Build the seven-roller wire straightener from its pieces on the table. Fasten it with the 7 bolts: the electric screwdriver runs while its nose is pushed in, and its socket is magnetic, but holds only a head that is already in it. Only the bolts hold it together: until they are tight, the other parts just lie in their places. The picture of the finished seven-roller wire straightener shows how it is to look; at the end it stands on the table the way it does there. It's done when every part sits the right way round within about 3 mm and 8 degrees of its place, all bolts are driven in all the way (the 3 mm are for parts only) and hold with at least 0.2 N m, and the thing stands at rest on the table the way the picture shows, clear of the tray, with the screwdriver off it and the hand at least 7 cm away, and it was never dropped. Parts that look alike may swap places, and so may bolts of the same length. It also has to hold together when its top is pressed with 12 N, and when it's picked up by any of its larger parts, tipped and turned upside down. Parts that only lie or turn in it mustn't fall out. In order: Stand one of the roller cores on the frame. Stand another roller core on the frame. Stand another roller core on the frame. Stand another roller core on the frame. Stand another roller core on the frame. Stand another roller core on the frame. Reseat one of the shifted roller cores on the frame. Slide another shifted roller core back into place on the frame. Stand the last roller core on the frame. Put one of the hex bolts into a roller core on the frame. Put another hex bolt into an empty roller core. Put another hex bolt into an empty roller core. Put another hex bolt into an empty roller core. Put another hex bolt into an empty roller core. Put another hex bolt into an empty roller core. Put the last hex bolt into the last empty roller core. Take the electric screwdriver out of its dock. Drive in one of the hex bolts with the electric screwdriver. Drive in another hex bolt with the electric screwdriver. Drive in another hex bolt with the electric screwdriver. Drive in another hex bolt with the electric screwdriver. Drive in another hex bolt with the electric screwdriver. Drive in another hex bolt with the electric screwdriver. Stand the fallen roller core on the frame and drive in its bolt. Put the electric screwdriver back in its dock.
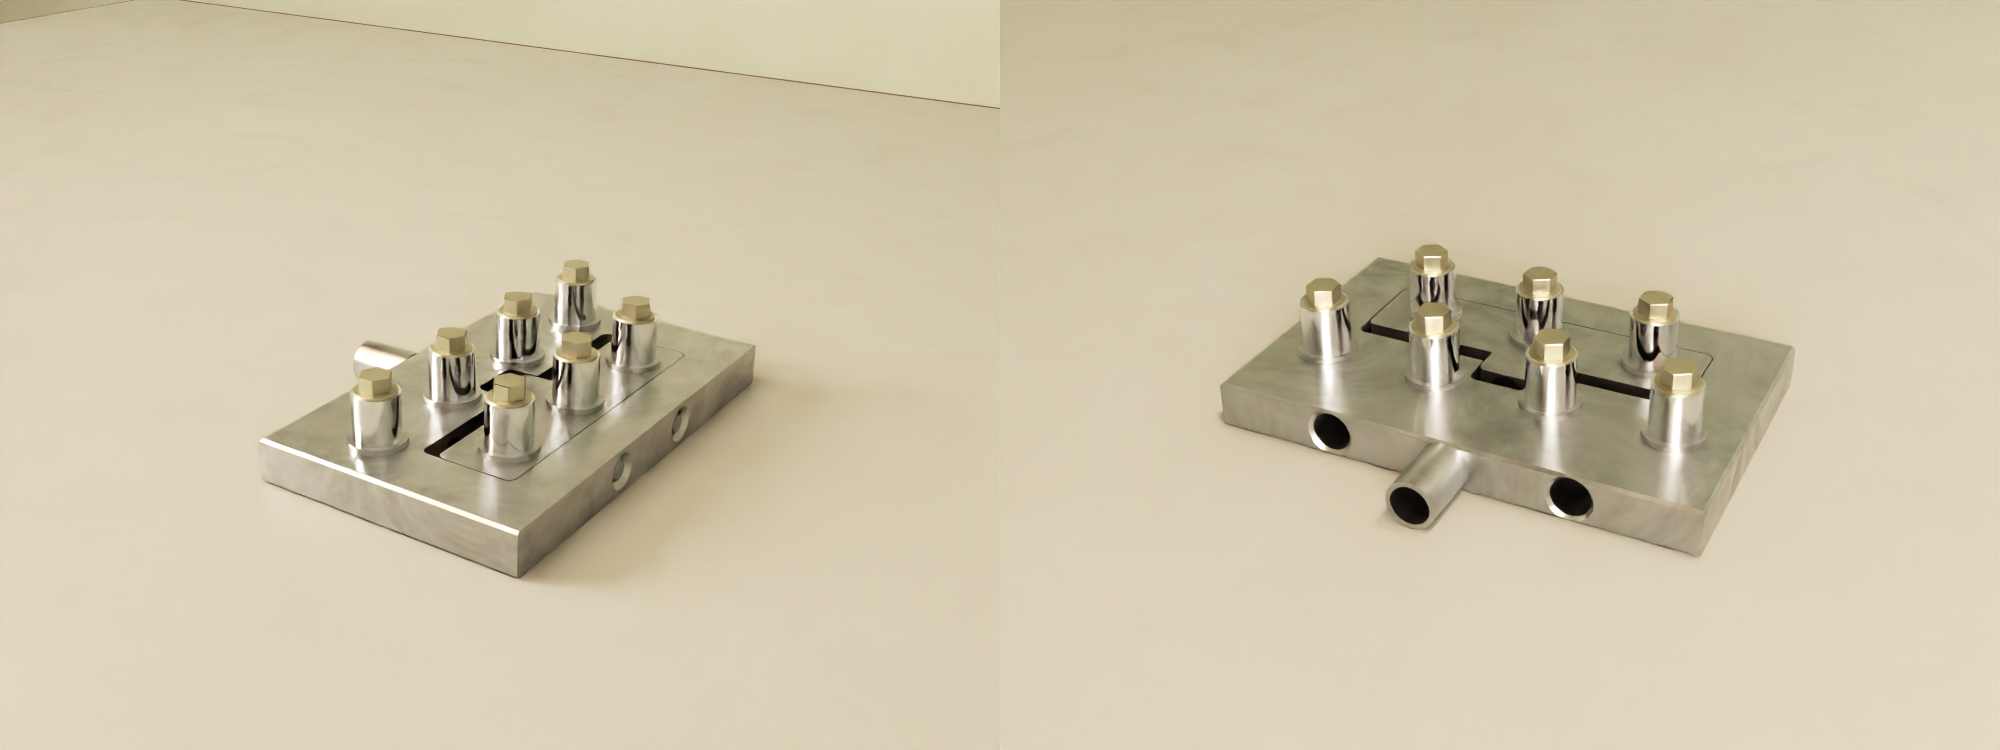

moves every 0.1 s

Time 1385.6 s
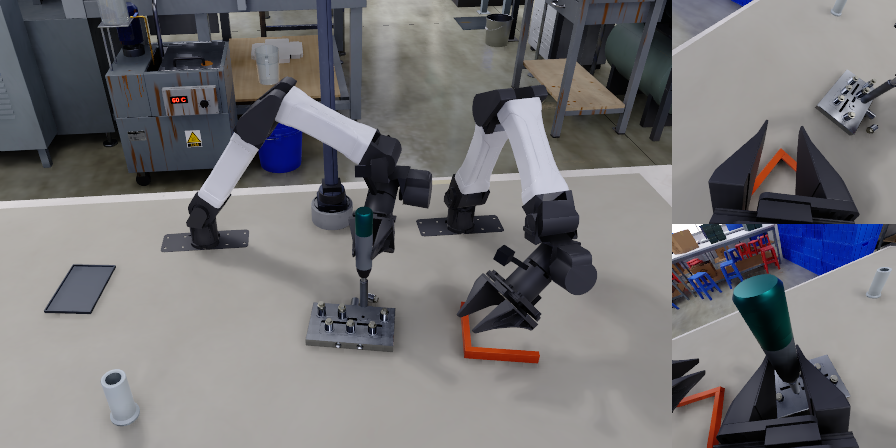C535 R508669461475541412403491524030 L551686440432564465455500589040

R500497499497500500500
R500496499498500500500
hold
R500493498
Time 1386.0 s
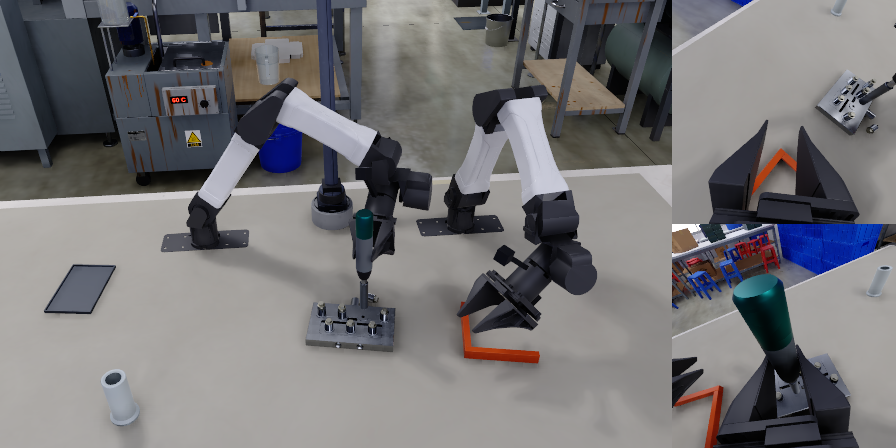C535 R508670461474541413403491524030 L551686440432564465455500589040

R499492498
hold
R498492499
R498494499498500500500
R498500500501500500500
